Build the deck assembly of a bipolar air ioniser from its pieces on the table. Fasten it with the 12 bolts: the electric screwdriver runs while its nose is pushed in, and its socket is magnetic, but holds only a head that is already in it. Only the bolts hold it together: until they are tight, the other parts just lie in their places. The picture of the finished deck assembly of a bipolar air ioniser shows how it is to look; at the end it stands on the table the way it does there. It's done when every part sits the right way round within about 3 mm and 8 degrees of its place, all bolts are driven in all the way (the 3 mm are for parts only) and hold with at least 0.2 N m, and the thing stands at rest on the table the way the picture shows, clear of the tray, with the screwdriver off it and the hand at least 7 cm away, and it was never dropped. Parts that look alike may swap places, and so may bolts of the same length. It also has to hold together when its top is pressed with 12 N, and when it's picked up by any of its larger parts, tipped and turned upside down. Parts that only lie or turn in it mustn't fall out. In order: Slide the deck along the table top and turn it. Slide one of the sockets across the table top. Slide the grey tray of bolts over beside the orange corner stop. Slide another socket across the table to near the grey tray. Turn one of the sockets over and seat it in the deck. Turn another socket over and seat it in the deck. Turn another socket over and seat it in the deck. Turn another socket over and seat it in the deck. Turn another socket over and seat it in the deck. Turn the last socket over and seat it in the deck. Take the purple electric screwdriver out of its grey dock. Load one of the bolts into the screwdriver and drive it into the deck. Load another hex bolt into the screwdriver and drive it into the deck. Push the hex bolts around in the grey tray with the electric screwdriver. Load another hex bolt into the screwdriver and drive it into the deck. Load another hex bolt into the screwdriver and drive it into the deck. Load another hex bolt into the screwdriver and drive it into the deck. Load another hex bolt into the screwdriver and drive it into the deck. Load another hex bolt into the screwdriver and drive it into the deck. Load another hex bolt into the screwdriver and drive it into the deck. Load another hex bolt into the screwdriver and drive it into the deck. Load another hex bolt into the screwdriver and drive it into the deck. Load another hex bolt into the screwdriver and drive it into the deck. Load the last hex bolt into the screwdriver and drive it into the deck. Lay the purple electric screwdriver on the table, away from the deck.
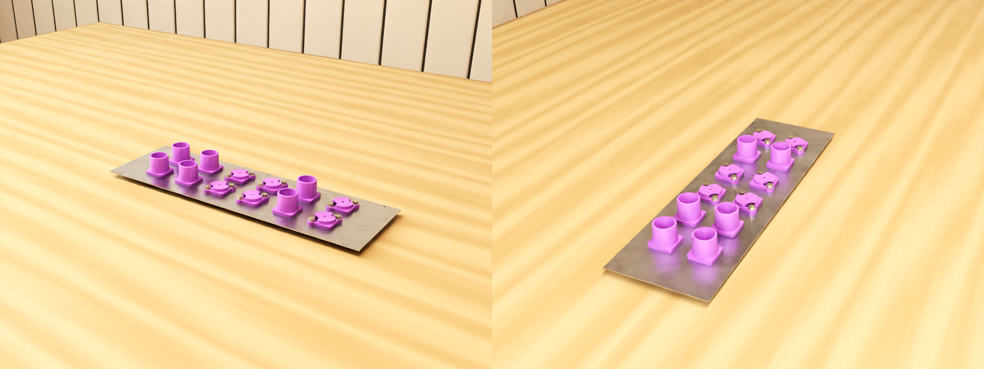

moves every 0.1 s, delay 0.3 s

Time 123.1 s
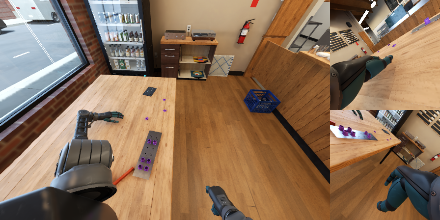C545 R553664270504600500490500600033t515514624i515580625m507543574r490540566e573592160 L393683398533593517417537458021t568412587i530381616m505372622r481381617e399628309 E570545

L481500489
L493498497m501504502
L502491502
L507484504
L507480504m500498499
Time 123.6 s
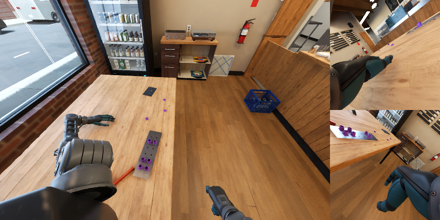C545 R553664270504600500490500600033t515514624i515580625m507543574r490540566e573592160 L382682392533593517418538457019t568412587i530381616m505375624r481381617e395624309 E570545

L505481503
L503489502m500497499
hold
hold
L500500500
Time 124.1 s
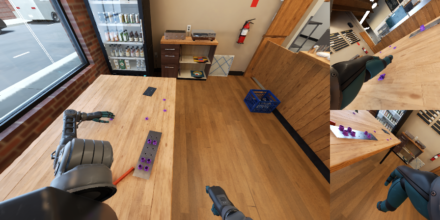C545 R553664270504600500490500600033t515514624i515580625m507543574r490540566e573591160 L385674394533593517418537457020t568412587i530381616m506373623r481381617e395625305 E570545

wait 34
Lt500499499i498508501m500504500r500501500
Lt499496497i495521500m499517501r502509502
Lt496494496i494528495m499531496r504524500
Lt495494496i495525490m499532490r505532494
Lm500522487r504528487
Lm500510492
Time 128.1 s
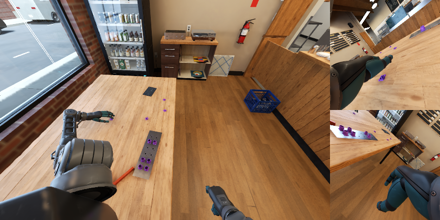C545 R553664270504600500490500600033t515514624i515580625m507543574r490540566e573592160 L385674394533593517418537457003t568410585i526398617m505387624r482388619e395625305 E570545

Li500503497
Lt500499498
hold
hold
L503499503500499500500t501500500
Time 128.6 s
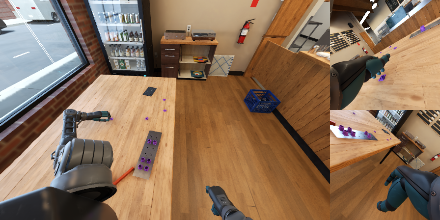C545 R553664270504600500490500600033t515514624i515580625m507543574r490540566e573592160 L385674394533593517418537457000t564404580i523419606m505416611r487421606e395625305 E570545

L514496514500496500500
L527493525500492500500
L534490532500490500500
L535489534500489500500
L535488536501489500500
L534488537501488499500
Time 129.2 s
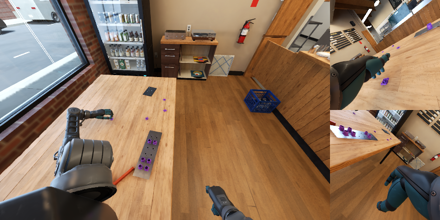C545 R553664270504600500490500600033t515514624i515580625m507543574r490540566e574591160 L392672401532593520421537451000t565404580i523420605m505416611r487421606e398629306 E570545

L534488536501488499500
L535488535501488500500e510504509
L536488534501488500500
L536489534501487500500
L536489535501487500500
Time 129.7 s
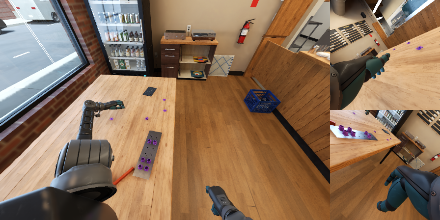C545 R553664270504600500490500600033t515514624i515580625m507543574r490540566e573592160 L411666421527593526434538435000t565404580i523420605m505416611r487421606e405633310 E570545

L536488534501487500500
L536487534501487500500
L536487534501486500500
L537487534501486500500
L538488533501486500500
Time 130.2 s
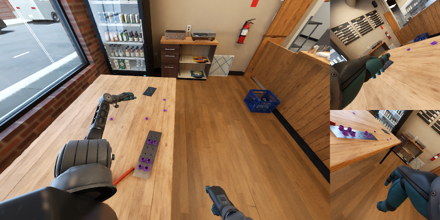C545 R553663270504600500490500600033t515514624i515580625m507543574r490540566e573592160 L431659440520592533452538421000t565404580i523420605m505416611r487421606e413633319 E570545

L539489533501486500500
L540490532501486500500
L540490532500486500500
L538490530500486500500
L532492526501487500500
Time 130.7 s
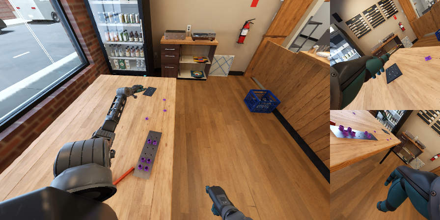C545 R553664270504600500490500600033t515514624i515580625m507543574r490540566e573591160 L451652458511592538474540412000t565404580i523420605m505416611r487421606e428630333 E570545

L524495519501490500500
L513499509500495501500
hold
hold
hold
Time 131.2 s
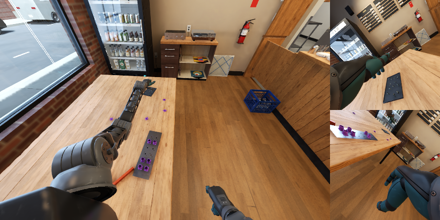C545 R553663270504600500490500600033t515514624i515580625m507543574r490540566e573592160 L468648472504591540494541409000t565404580i523420605m505416611r487421606e445625343 E570545

hold
hold
L500500500
hold
hold
